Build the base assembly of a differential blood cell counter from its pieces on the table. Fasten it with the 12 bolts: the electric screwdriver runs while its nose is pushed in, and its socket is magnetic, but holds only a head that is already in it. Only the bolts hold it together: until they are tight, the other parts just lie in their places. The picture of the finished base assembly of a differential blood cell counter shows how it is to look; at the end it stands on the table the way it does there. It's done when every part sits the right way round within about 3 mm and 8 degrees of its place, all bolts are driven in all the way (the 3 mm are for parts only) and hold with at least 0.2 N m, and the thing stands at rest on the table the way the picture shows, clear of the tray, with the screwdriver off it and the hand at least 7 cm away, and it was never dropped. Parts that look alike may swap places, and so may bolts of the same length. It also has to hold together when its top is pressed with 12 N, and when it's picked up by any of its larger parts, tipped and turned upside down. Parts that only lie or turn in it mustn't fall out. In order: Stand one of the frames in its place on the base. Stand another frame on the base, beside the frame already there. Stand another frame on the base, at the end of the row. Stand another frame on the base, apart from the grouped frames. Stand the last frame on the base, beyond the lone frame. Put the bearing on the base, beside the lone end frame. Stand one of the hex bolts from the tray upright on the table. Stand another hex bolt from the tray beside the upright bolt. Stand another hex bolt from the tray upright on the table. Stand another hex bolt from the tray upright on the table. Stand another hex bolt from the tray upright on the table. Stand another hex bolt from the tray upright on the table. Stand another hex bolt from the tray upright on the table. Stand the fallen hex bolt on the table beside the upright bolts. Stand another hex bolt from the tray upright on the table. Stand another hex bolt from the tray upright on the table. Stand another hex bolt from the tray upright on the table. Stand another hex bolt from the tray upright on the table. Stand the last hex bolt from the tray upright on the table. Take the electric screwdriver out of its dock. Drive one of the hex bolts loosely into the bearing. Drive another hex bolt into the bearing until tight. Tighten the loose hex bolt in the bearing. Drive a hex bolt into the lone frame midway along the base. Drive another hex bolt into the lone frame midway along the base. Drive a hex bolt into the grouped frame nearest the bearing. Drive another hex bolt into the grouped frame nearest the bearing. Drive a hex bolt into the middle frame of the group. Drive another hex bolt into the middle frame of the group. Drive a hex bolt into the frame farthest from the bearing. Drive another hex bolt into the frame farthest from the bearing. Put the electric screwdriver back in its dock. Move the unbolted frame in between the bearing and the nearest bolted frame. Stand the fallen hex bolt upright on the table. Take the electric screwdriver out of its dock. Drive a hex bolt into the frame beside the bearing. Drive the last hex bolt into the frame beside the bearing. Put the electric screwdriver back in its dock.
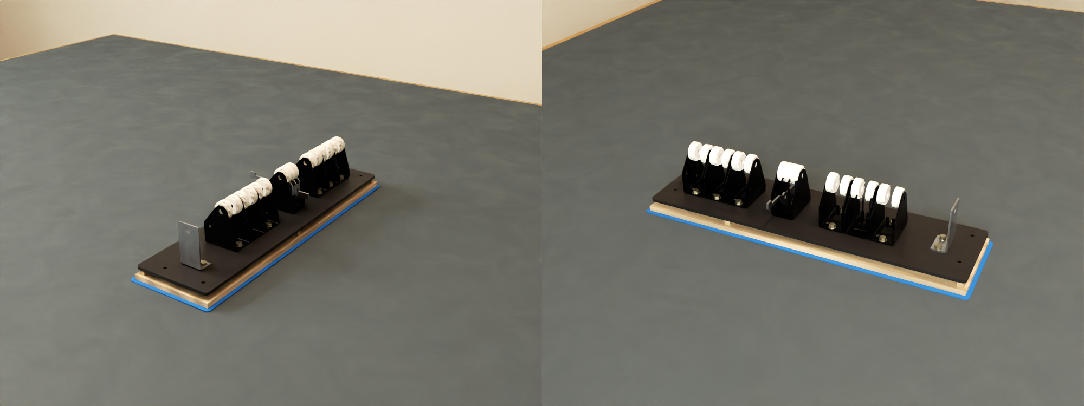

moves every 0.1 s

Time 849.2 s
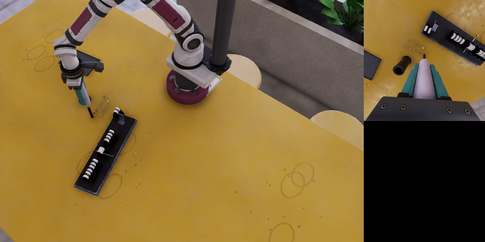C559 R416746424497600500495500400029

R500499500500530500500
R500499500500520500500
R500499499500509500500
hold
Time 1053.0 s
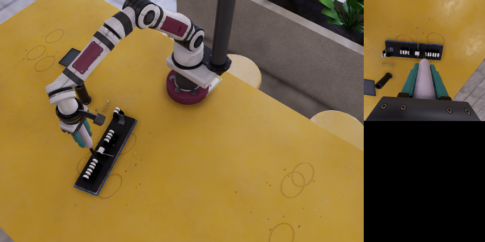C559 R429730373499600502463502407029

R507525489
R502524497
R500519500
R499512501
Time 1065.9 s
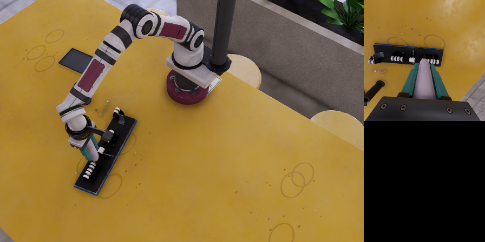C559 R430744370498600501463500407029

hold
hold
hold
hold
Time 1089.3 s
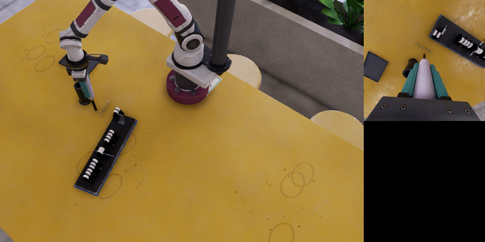C559 R418746432497600500502500400029

hold
hold
hold
hold
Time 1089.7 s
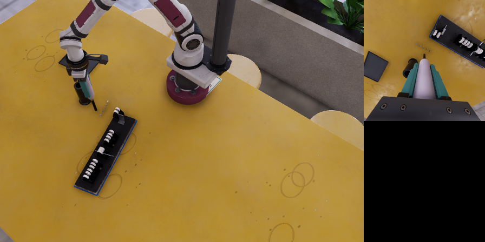C559 R418746432497600500502500400029

hold
hold
hold
hold
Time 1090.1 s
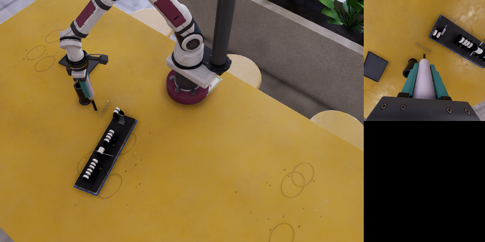C559 R418746432497600500502500400029

hold
hold
hold
R500499500
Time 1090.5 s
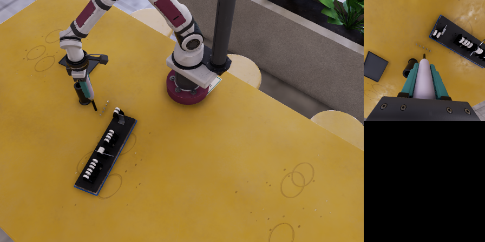C559 R418746432497600500502500400029

R500497500
R499492498
R497485494500501500500
R494481485500503500500
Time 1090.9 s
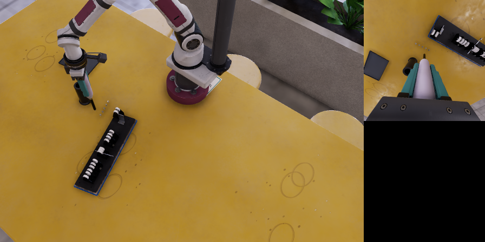C559 R418742430497600500501500400029

R490479473500505500500
R487481463500506499500
R487484457500507499500
R490486453499508500500
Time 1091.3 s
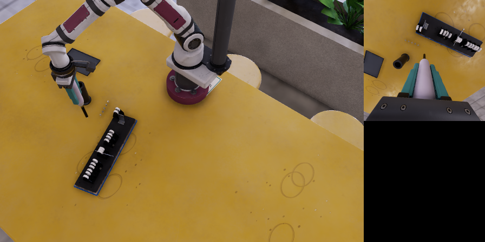C559 R413734415499600502492502400029

R493487451499508501500
R497489450499508501500
R500491448499508500500
R504493448499509500500
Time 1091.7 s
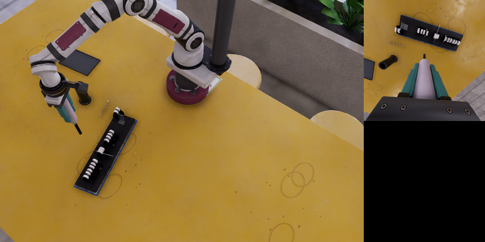C559 R412730395499600502480502402029

R507495449498509500500
R510497451498509500500
R513498452498508500500
R514502456499508500500
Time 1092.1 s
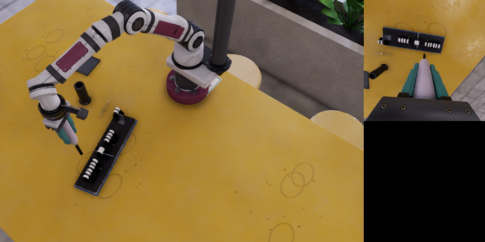C559 R417729375499600501468501405029

R514508466499506500500
R510516477499504500500
R505522489499502500500
R501524497
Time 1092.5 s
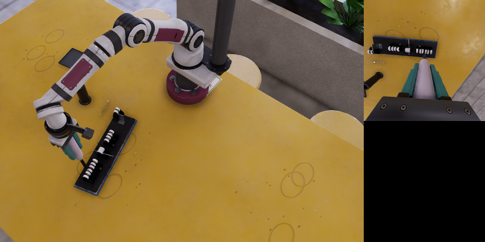C559 R420736367499600501463501407029

R502519500
R503512500
R502506500
R501503500
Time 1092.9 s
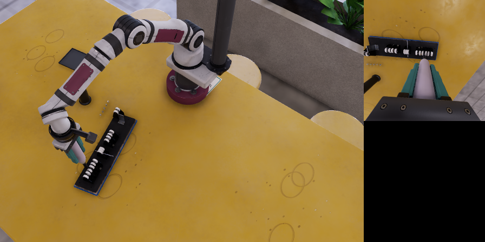C559 R421741367499600501463501407029

hold
hold
hold
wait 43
R501499501
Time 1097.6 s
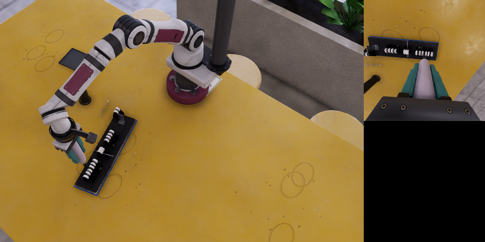C559 R421742367499600501463501407029

R501499502
hold
hold
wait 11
R500500500
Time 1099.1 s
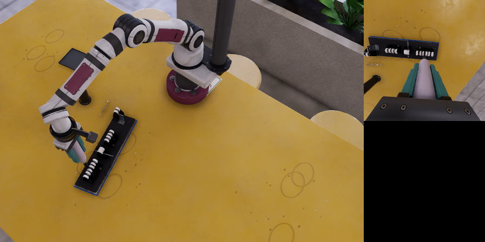C559 R421742367499600501463501407029

R500502500
R500503500
hold
hold
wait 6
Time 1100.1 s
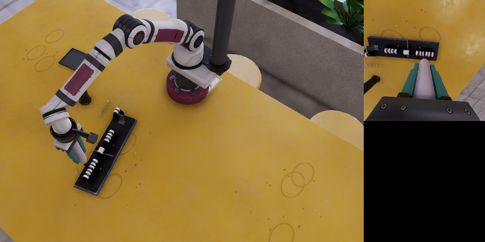C559 R421743367499600501463501407029

R500501500
R500503500
R500504500
R500504500
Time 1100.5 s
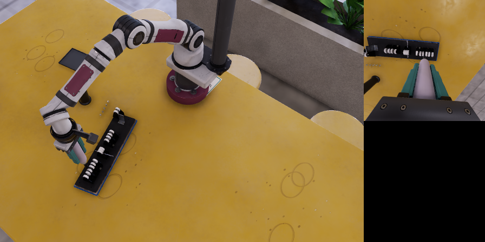C559 R421743367499600501463501407029

hold
hold
R500503500
hold
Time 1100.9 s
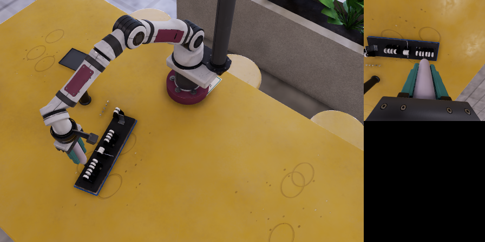C559 R421744367499600501463501407029

hold
hold
R500503501
hold
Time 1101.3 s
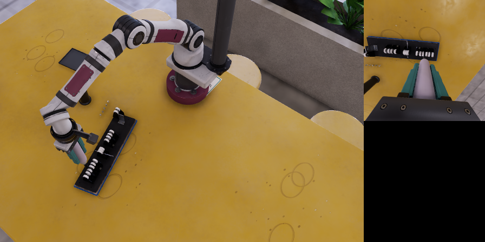C559 R421744368499600501463500407029

R500503500
hold
hold
hold
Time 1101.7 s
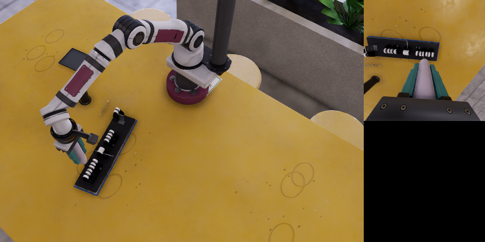C559 R421744367499600501463501407029

hold
R500503500
hold
hold
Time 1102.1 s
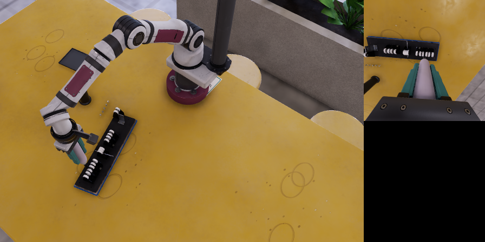C559 R421744367499600501463501407029

hold
hold
hold
hold
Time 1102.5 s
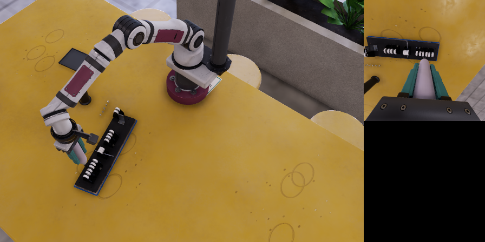C559 R421744367499600501463501407029

R500503501
hold
hold
R500502500
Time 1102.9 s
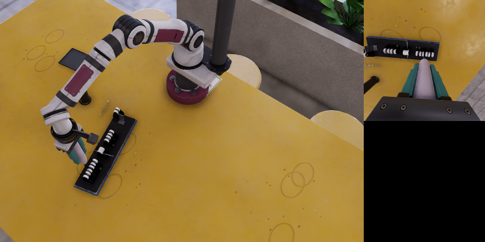C559 R421744368499600501463500407029

hold
R500503500
hold
hold
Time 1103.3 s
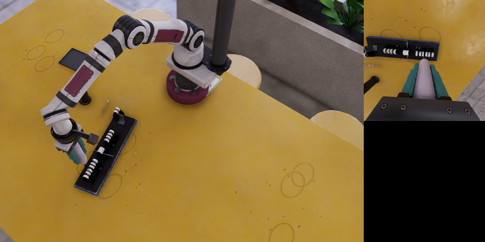C559 R421744367499600501463500407029

hold
hold
hold
hold
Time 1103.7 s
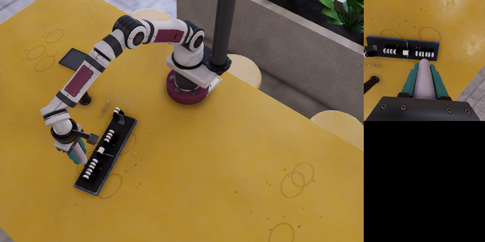C559 R421744367499600501463500407029

hold
R500503500
hold
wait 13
R500502500
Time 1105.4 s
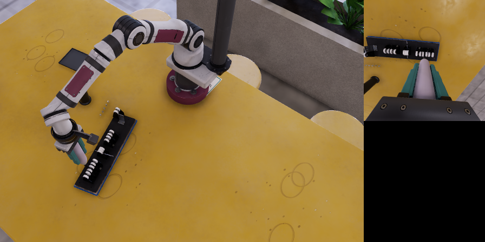C559 R421744367499600501463501407029

R500499500
R500495500
R499490500
R498482500
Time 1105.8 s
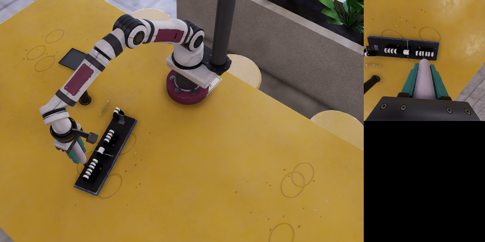C559 R421742367499600501463501407029

R498474502
R497469505
R493473515
R488482527
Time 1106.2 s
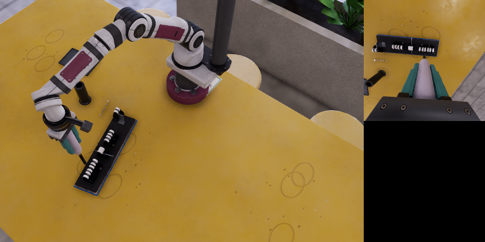C559 R419731372499600501463500407029

R485492538
R484498547501500500500
R487503551
R491505553502501501500
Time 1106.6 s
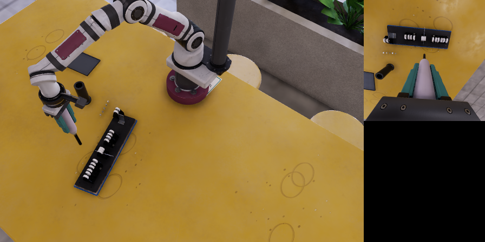C559 R413731390499600500463500407029

R496507554
R499508554
R503506553
R508504553501501500500
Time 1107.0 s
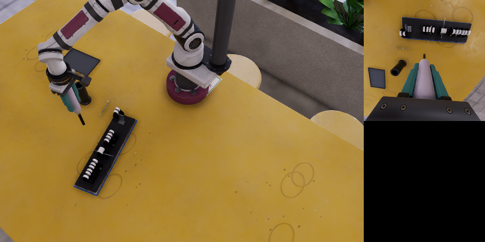C559 R413734412498600501462500407029

R512504554
R515505556501501500500
R519506554501501499500
R522509549501502500500
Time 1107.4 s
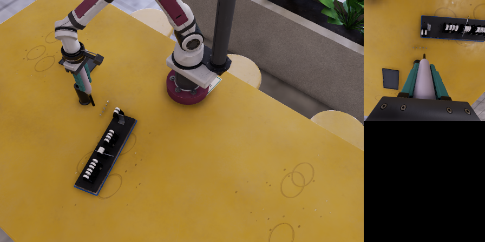C559 R419736434498600500461499408029

R522512539
R518514528
R511512516
R506509506
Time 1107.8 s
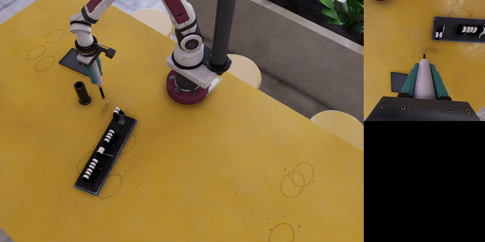C559 R425741443497600501460500408029

R502505501
hold
hold
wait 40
R503502498
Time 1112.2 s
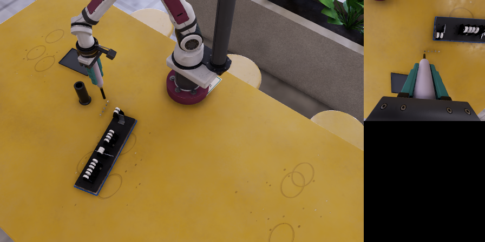C559 R426743443497600502460501408029

R507505496
R509506495
R507504497
hold
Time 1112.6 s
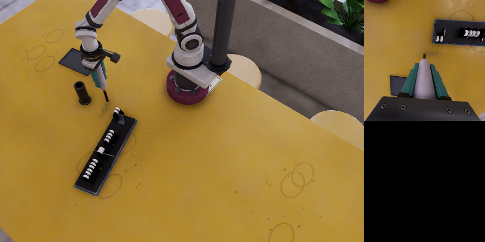C559 R429745442497600502460501408029

hold
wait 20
R500500500
R500501500
R500501500
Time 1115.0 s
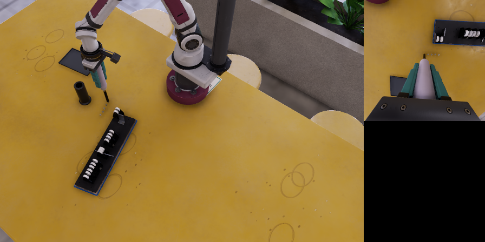C559 R429745442498600502460501408029

hold
hold
hold
hold
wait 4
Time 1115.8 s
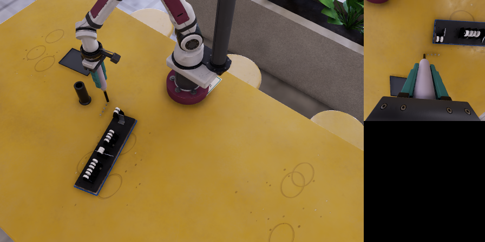C559 R429745442498600502460501408029

hold
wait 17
R500500500
hold
R500500499
